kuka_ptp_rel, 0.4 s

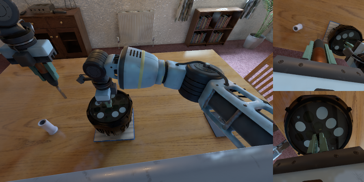R joints 97 -1 -83 79 78 -94 -9, 459 75 201, 0 0 -100, 100 -6 0, 8. L joints 112 47 -77 99 95 -105 53, 490 259 353, 2 0 -100, 0 -100 0, 30. Torso joints 472. Base. Camera 147 -9 629, 65 -8 -75, -12 -99 0

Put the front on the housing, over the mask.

R: PTP_REL {A1 -0.07, A2 0.00, A3 -0.24, A4 0.18, A5 -0.48, A6 0.22, A7 0.18}
R: GRIP(23.6)
L: PTP_REL {A1 0.01, A2 -0.03, A3 0.00, A4 -0.07, A5 -0.01, A6 -0.01, A7 -0.04}
L: GRIP(1.0)
